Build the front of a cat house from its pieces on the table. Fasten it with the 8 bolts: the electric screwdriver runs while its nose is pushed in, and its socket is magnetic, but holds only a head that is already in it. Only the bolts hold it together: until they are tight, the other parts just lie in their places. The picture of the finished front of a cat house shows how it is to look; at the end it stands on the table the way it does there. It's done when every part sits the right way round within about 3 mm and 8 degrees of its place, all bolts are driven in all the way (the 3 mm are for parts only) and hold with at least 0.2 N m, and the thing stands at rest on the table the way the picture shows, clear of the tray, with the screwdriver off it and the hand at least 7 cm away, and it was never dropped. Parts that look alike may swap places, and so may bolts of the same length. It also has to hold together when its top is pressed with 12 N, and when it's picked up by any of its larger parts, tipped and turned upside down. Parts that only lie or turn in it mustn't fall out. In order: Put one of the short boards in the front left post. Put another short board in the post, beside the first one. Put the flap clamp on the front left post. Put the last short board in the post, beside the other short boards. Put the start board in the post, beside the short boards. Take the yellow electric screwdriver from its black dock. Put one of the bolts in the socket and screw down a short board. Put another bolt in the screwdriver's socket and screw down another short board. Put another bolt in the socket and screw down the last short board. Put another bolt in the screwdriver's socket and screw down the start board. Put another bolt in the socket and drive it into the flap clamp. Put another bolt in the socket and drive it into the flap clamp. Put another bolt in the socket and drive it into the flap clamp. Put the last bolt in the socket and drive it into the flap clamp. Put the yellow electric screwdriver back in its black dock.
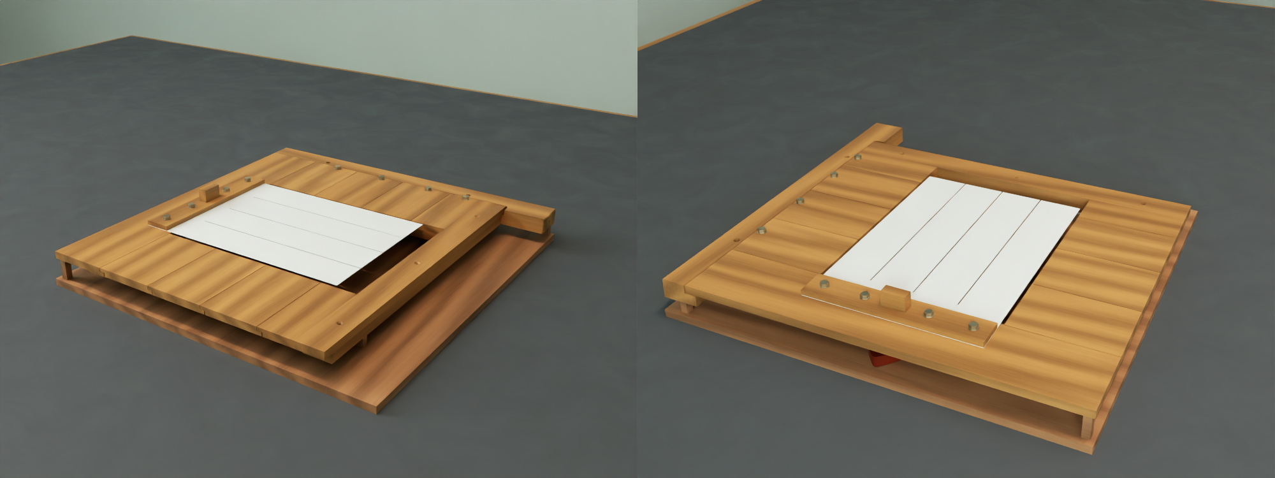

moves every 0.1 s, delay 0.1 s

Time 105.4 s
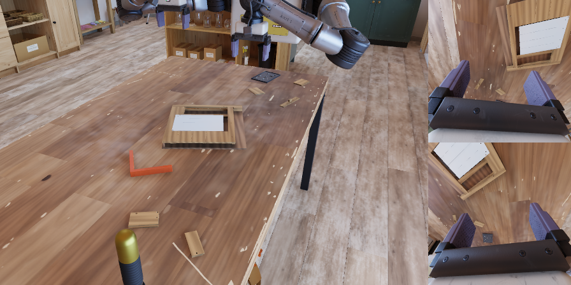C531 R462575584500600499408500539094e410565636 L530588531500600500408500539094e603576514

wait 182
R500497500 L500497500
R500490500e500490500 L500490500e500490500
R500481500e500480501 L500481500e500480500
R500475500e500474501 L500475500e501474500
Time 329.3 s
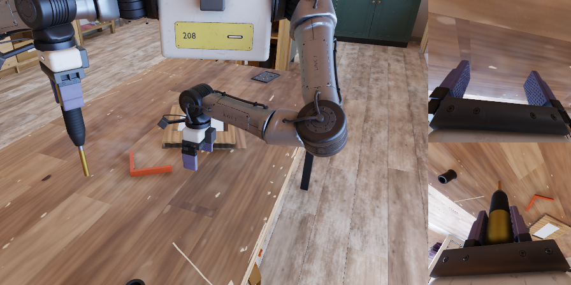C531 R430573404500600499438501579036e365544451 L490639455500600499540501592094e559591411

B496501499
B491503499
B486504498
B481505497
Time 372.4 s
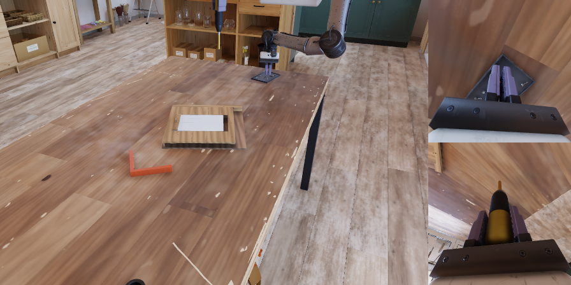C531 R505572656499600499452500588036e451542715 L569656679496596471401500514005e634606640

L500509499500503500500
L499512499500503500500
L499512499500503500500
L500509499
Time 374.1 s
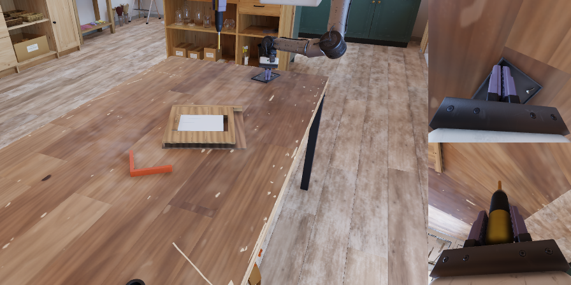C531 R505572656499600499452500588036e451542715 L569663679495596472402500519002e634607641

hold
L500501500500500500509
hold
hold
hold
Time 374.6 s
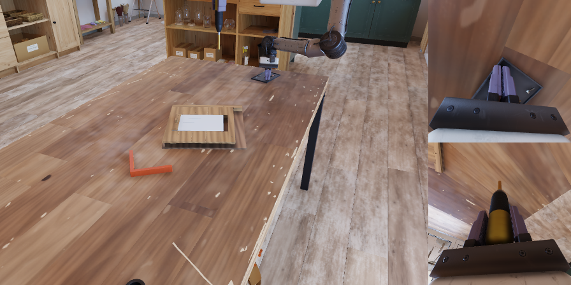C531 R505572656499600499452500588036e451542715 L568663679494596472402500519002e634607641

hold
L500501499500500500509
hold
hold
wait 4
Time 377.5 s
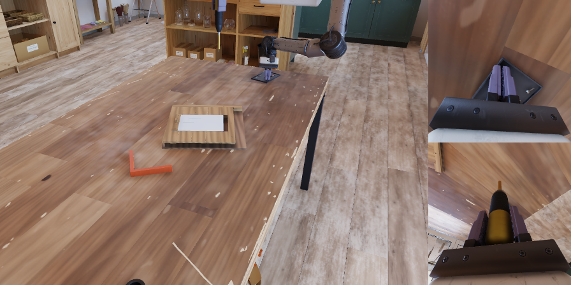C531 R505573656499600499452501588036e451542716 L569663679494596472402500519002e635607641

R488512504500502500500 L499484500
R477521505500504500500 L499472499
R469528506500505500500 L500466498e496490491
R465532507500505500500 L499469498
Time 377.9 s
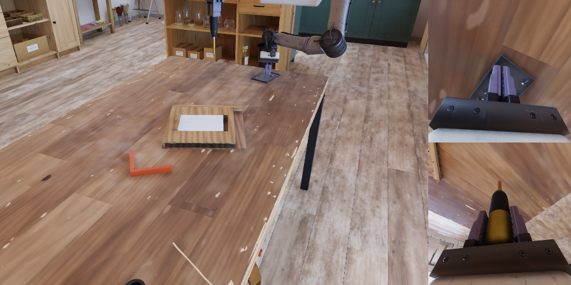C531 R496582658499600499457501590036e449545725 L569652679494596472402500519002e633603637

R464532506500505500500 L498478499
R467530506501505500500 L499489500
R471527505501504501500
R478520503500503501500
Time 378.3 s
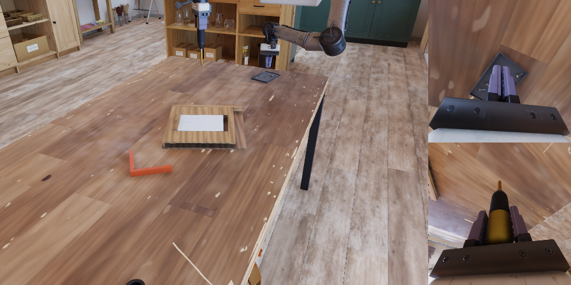C531 R481596660499600499463500593036e448548735 L568646679494596472402500519002e632602636

R485512501
R492504500500501500500
hold
hold
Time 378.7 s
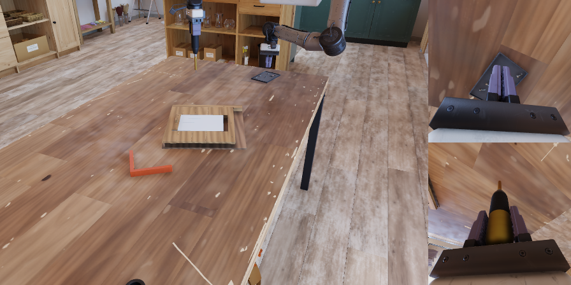C531 R477599661499600499465500594036e448548737 L568646679494596472402500519002e632602636

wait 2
R500499500 B501500500
B507500504
B519499512
B533498520
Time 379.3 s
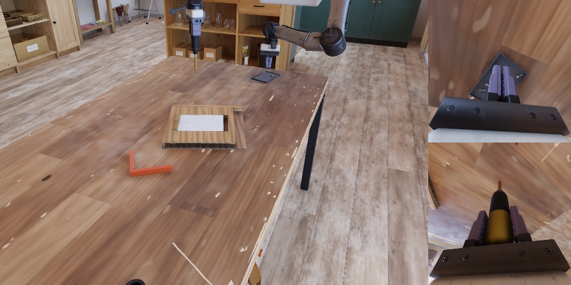C531 R478600657499600500464500593036e446548731 L568646676495596472402500518002e632602634

B545497527
B553496532
B559494536
L500500499 B561492537
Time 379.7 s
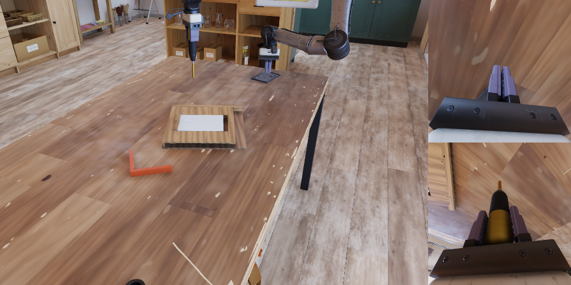C531 R476599624499600499455500589036e438548696 L564646652498596471400500508002e632602617

B559491536
B553490533
B545490529
B535491523
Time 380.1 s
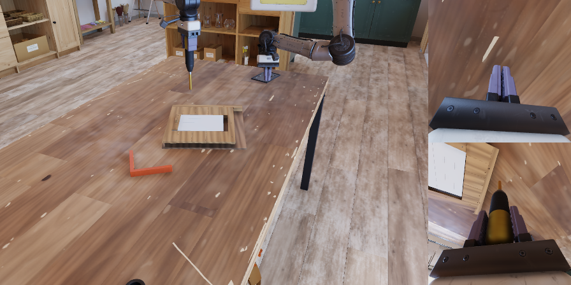C531 R475599589499600499446500584036e430548658 L560646626501596471400500498002e632602599

B523493515
B511497507
hold
hold
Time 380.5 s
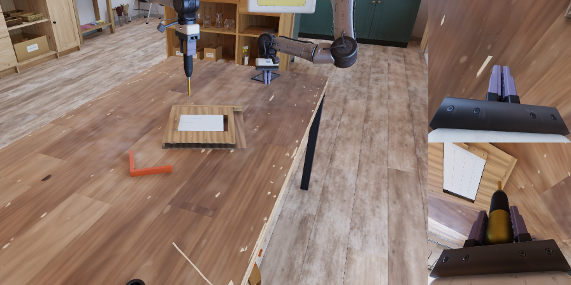C531 R475599580499600499444500583036e428548648 L559646620501596471400500495002e631602594

hold
hold
hold
hold
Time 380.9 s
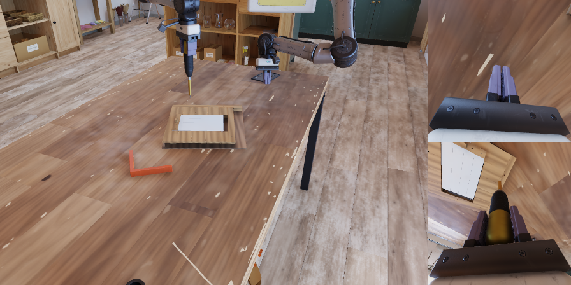C531 R475599581499600499444500583036e428548648 L559646620501596471400500495002e631602595

hold
hold
hold
hold
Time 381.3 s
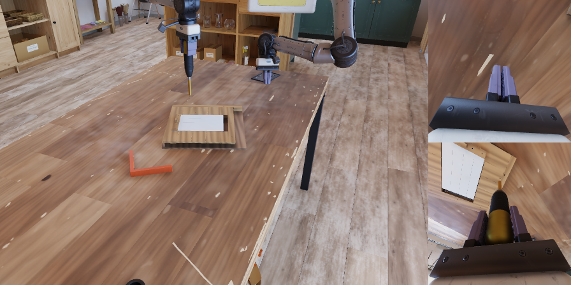C531 R475599581499600499444500583036e428548648 L559646620501596471400500495002e631602594

hold
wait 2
R500502500
R501508501
R501513500
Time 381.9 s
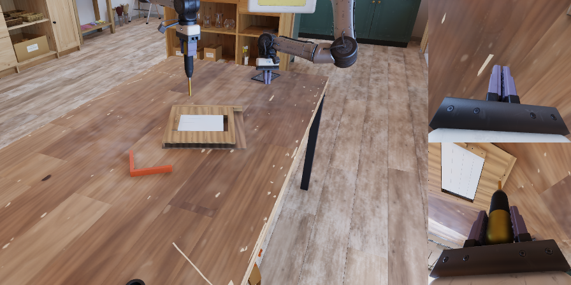C531 R475601581499600499444500583036e429549648 L559646620501596471400500495002e631602594

R501514499
R500509499
R500503500
hold
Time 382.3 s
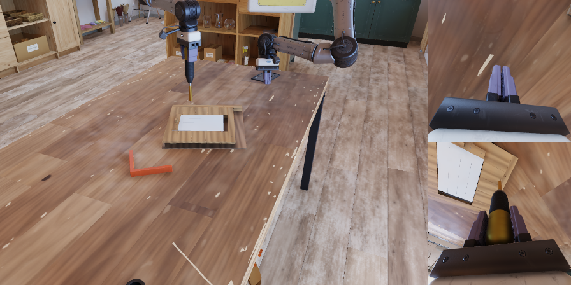C531 R476606581499600499444500583036e429551647 L559646620501596471400500495002e631602594

hold
hold
hold
hold
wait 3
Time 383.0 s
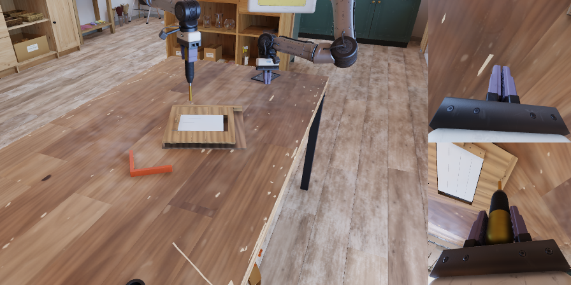C531 R476606581499600499444500583036e429551648 L559646620501596471400500495002e631602594

hold
hold
hold
hold
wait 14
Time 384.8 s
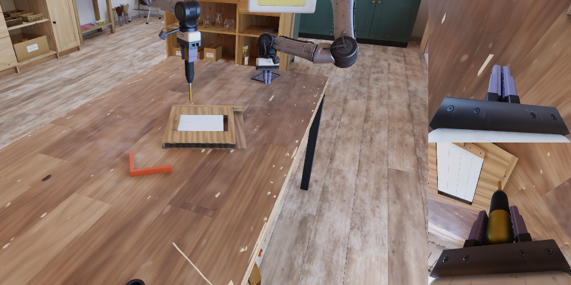C531 R476606581499600499444500583036e429551648 L559646620501596471400500495002e631602594

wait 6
R500502500
R500505501
R501506502
R501505503
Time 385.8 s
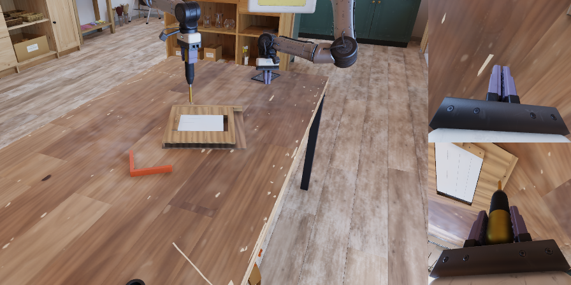C531 R476608582499600499444500583036e429551648 L559646620501596471400500495002e631602594

R500504501
R500502500
R502501500
R502501501
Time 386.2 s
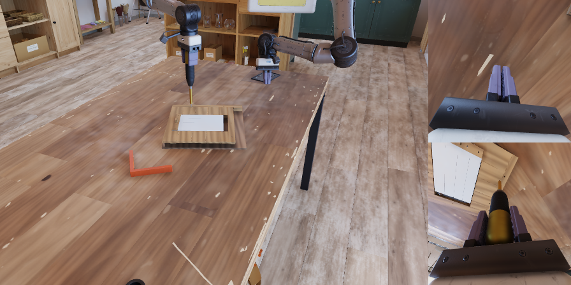C531 R476610582499600499444500583036e429552648 L559646620501596471400500495002e631602594

R498500501
R495499500
R497498497
R502498495
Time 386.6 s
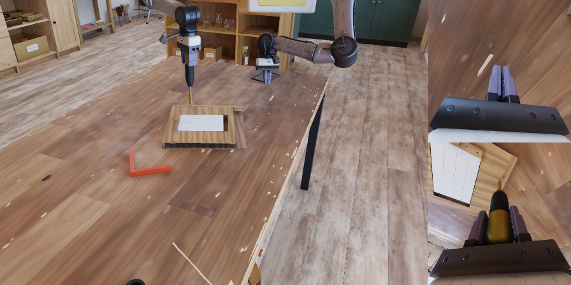C531 R475610582499600499444500583036e429552648 L559646620501596471400500495002e631602594

R504499500
R502499505
R497500504
R495499499
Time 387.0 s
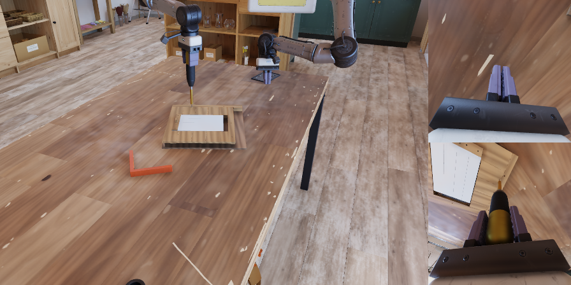C531 R476610583499600499444500583036e429552648 L559646620501596471400500495002e631602594

R499498495
R504498495
R503499500
R500499505
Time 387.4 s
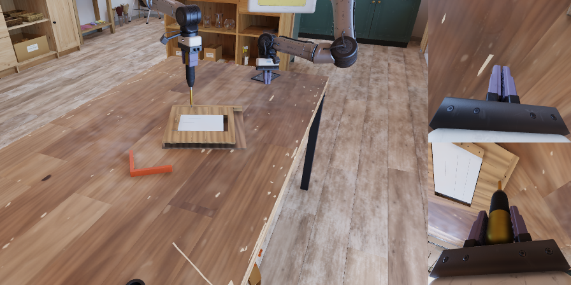C531 R477610582499600499444500583036e429552647 L559646620501596471400500495002e631602594

R496499503
R495499497
R500499495
R505499496
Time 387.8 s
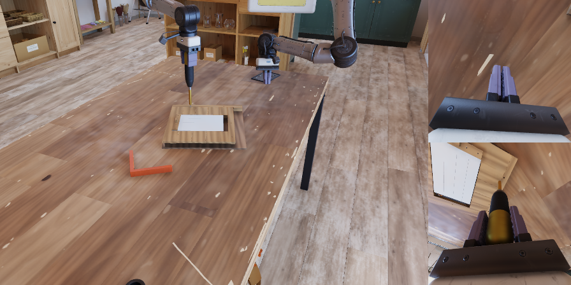C531 R476610581499600499444500583036e429552648 L559646620501596471400500495002e631602594

R504499499
R500499502
hold
hold
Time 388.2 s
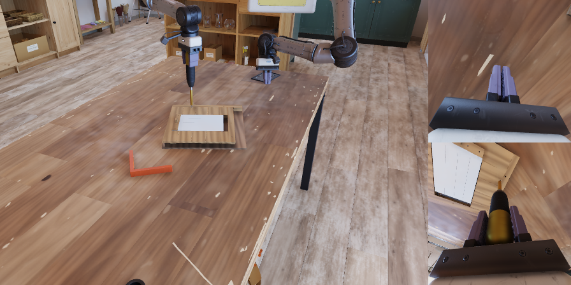C531 R476610582499600499444501583036e429552647 L559646620501596471400500495002e631602594

hold
hold
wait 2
R499500500
R499501500
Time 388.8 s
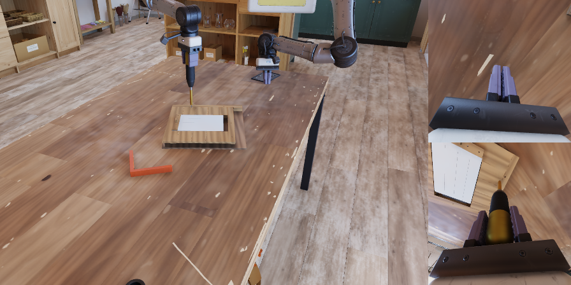C531 R476610582499600499444500583036e429552647 L559646620501596471400500495002e631602594

R500502501
R500502501500500500500
hold
hold
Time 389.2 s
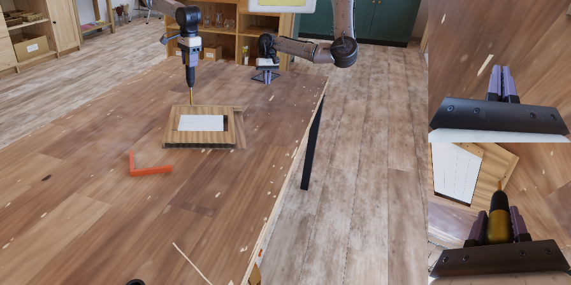C531 R476611582499600499444501583036e429552648 L559646620501596471400500495002e631602594

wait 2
R500500500
R500498501
R499498502
R499498503
R498499500
R499499495
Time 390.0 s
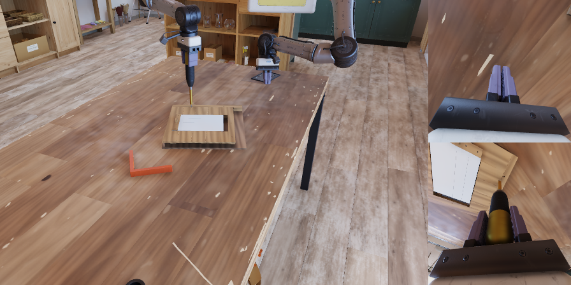C531 R476610583499600499444500583036e429552648 L559646620501596471400500495002e631602594

R501499495
R504499499
R503499503
R497500504
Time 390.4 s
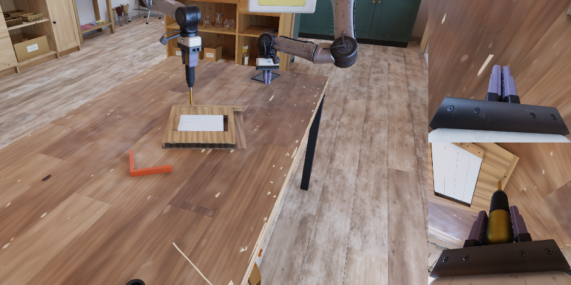C531 R477610582499600499444500583036e429553647 L559646620501596471400500495002e631602594

R495500501
R498500497
R503501497
R505499501
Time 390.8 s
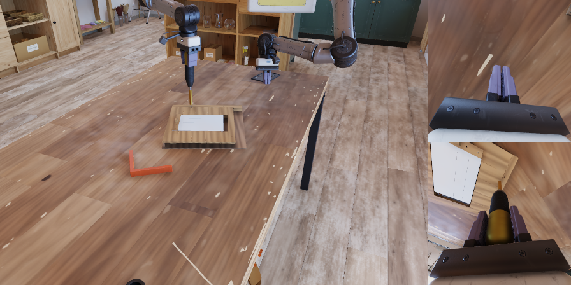C531 R476611582499600499444500583036e429553647 L559646620501596471400500495002e631602594

R502498504
R496499503
R495499499
R500498496
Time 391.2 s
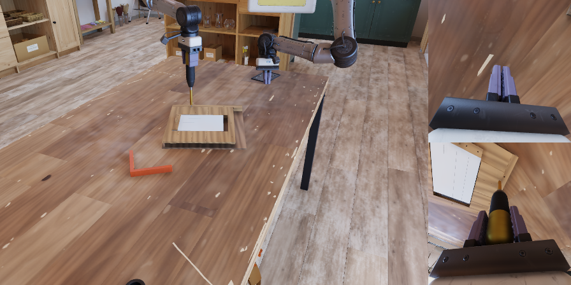C531 R476611583499600499444501583036e429552649 L559646620501596471400500495002e631602594

R504498497
R504499501
R502500503
R499500502
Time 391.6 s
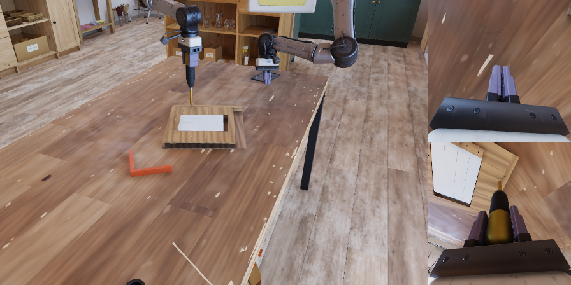C531 R477611582498600499444500583036e429553648 L559646620501596471400500495002e631602594

R498500500
hold
hold
hold
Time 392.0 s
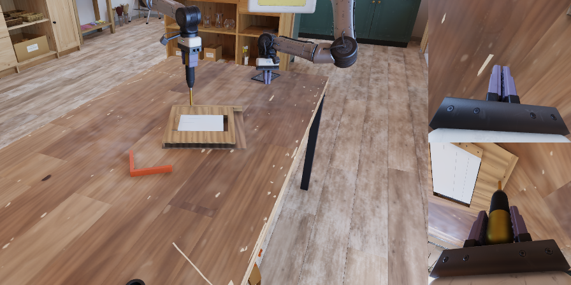C531 R476611582499600499444500583036e429553648 L559646620501596471400500495002e631602594

hold
hold
hold
R500500500
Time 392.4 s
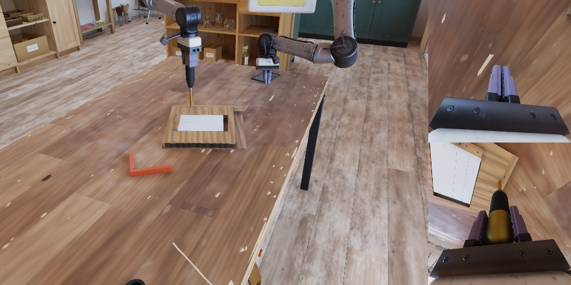C531 R476611582499600499444500583036e429553648 L559646620501596471400500495002e631602594

hold
hold
hold
hold
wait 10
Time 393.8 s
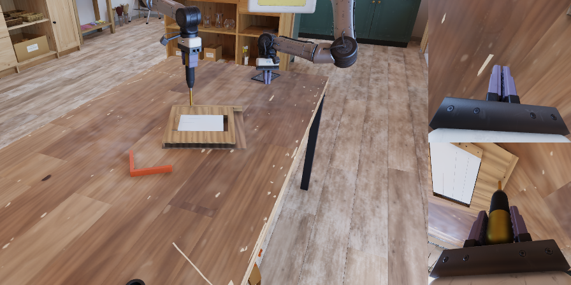C531 R476611582499600499444500583036e429553648 L559646620501596471400500495002e631602594

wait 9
L500500499501500500500
R500500500 L499500496505498500500
R500501499 L498500492511496501500
R500503499 L497500485520493502500
R500504500 L497499480527490504500
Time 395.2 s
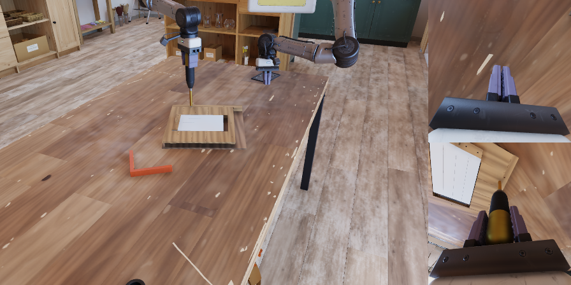C531 R476612582499600499444500583036e429553648 L559646618501599484400500491002e636602594

R500504500 L497499477531488506500e524498500
R500505500500500499500 L497499478533488507500
R500505500 L495498478533488508500
L494496478533488510500
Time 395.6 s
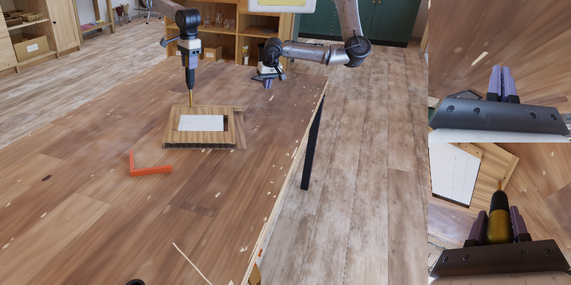C531 R476613582499600499444500583036e429553648 L557646608491595530404499473002e644602596

R501504501 L492495475532488512500
L491494473532488513500
L491493473531488514500
R501504500 L492492473530487516500
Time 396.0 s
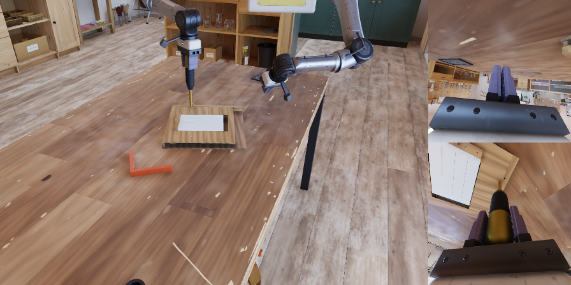C531 R476613582499600499444500583036e429554648 L553643596466566567410499456002e644606599

L492493474528488517500
R501504500 L493494475525489516500
L495496481519492512500
R500504501 L497498488512495508500
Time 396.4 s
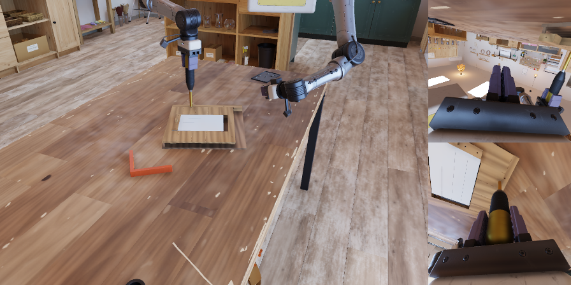C531 R476614582499600499444500583036e429554648 L550640584442525578420499440002e636609602

L499499495506497504500
hold
R501504500
hold
